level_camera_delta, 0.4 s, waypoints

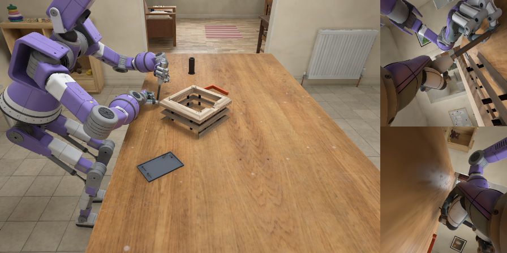R -168 625 1179, 79 39 48, -53 4 84, 0, tips 18 39 106, 19 51 108, 7 45 63, -10 43 56. L -96 483 1150, 71 12 -70, 68 18 72, 0, tips 35 -64 103, 20 -37 69, 6 -36 68, -9 -32 63. Base. Camera 638, 0 56 83, 100 -1 0

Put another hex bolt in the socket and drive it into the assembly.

R501500500t500505498i501495497m500500500r500500500 L500492503499500500500t499498499i501492489m500490489r499489488
